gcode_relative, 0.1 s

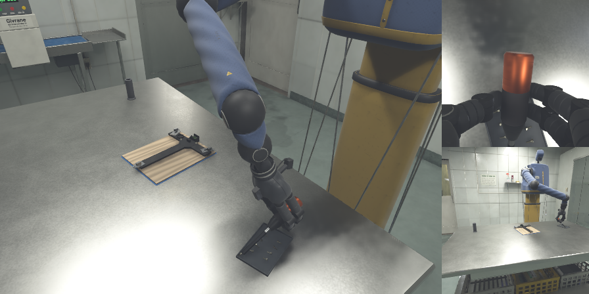R 591 141 71, -36 12 -93, 3 99 11, 27, tips 0 -26 176, 15 23 178, -15 23 178. Base. Camera 1064 523 669, -48 -69 -54, -82 57 0

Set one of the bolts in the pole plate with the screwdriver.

G91 G1 X-0.6 Y0.6 Z0.2 A-3.5 B0.1 C1.6 S12.0
